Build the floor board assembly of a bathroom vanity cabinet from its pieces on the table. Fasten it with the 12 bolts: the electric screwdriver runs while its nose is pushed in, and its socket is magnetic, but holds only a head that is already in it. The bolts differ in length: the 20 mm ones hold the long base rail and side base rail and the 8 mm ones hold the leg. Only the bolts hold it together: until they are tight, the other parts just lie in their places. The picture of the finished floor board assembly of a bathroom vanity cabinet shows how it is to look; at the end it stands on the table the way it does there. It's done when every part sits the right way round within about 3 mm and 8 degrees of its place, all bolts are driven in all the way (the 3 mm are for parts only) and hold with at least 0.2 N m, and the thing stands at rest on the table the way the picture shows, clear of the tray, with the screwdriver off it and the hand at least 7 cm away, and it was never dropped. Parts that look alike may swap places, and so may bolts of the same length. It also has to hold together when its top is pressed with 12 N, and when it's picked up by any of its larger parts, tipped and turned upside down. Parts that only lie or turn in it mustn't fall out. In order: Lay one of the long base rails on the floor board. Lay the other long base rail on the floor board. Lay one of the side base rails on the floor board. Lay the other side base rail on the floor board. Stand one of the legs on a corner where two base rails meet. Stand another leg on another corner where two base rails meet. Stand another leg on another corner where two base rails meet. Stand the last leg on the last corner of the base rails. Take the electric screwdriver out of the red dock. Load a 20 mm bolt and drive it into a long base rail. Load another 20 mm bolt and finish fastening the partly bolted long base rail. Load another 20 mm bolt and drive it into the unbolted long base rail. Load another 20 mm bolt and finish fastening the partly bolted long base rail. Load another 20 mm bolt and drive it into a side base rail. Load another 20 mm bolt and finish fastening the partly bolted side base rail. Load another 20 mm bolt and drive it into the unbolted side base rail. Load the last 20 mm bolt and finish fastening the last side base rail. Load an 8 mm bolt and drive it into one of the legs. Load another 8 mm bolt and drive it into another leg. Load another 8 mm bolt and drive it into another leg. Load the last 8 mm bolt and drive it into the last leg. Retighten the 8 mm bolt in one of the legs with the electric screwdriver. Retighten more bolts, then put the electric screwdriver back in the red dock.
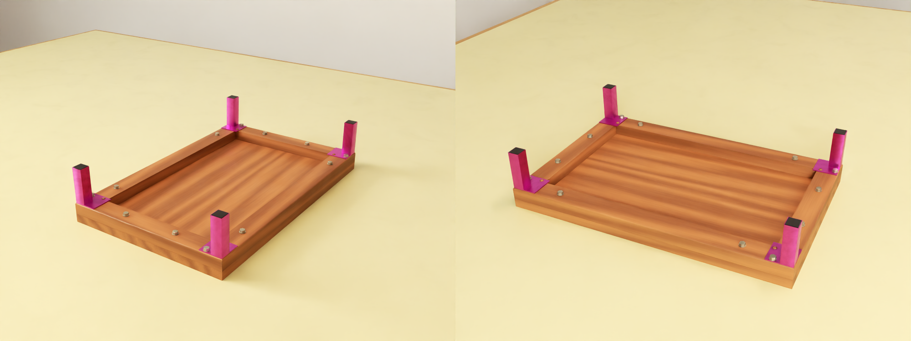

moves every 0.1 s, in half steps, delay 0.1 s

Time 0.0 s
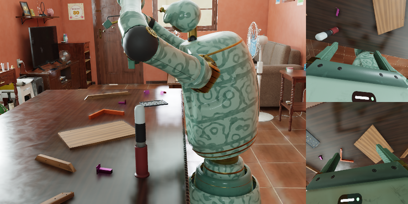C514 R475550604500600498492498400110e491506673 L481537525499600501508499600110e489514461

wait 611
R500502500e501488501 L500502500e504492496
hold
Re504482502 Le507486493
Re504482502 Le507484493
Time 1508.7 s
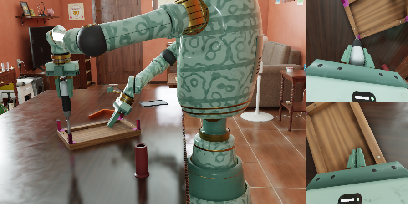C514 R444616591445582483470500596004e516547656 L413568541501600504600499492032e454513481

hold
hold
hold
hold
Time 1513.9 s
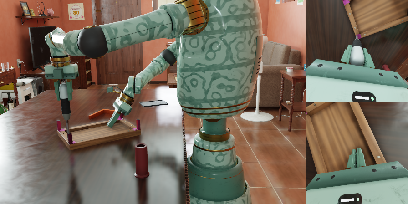C514 R444616591445582483470500596004e516547656 L412570539502600504600499492032e455514480

L501502499
hold
L500498500
hold
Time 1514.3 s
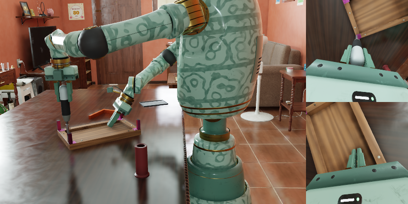C514 R444616591445582483470500596004e516547656 L412571538501600504600499492032e455514480

hold
hold
hold
hold
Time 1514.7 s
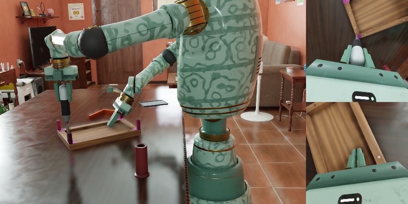C514 R444616591445582483470500596004e516547656 L412571538502600504600499492032e455514480

hold
hold
hold
hold
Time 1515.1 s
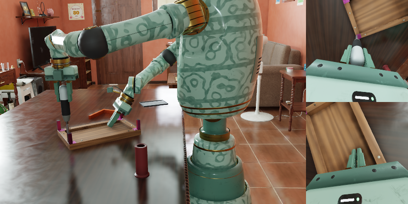C514 R444616591445582483470500596004e516547656 L412571538502600504600499492032e455514480

L500502500
L500508500
L500512500
L500514500
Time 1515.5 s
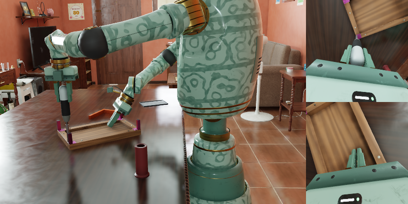C514 R444616591445582483470500596004e516547656 L412572538501600504600499492032e455515480

hold
hold
L503506500
L503508500
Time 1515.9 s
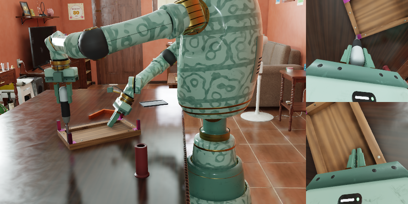C514 R444616591445582483470500596004e516547656 L412573538501600504600499493032e455515481

L500510500
L500510500
hold
hold
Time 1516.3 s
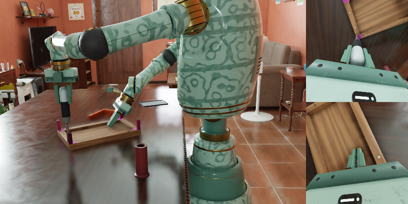C514 R444616591445582483470500596004e516547656 L412573539501600504600499492032e455515481

L501510499
hold
hold
hold
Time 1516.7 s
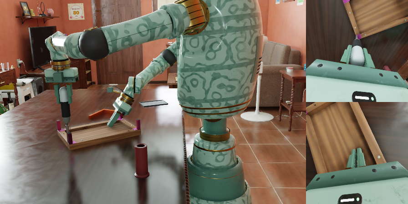C514 R444616591445582483470500596004e516547656 L412573538501600504600499492032e456515480

hold
hold
hold
hold
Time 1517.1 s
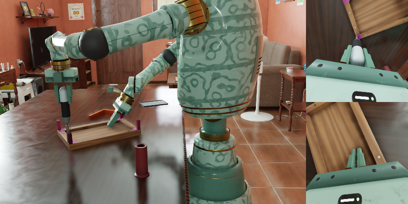C514 R444616591445582483470500596004e516547656 L412573538501600504600499492032e456515480

Le504514502
hold
hold
hold
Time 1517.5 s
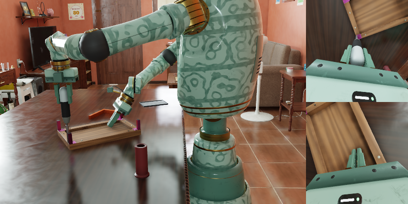C514 R444616591445582483470500596004e517547656 L412573538501600504600499492032e456516481

L501500501
L501464501
L500432506
L495422515
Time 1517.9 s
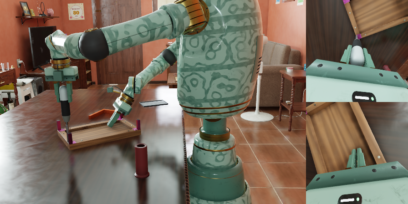C514 R444616591445582483470500596004e517547656 L412570539501600504600499492032e456515481

L489438529
L482460549
L476476563
L474488570
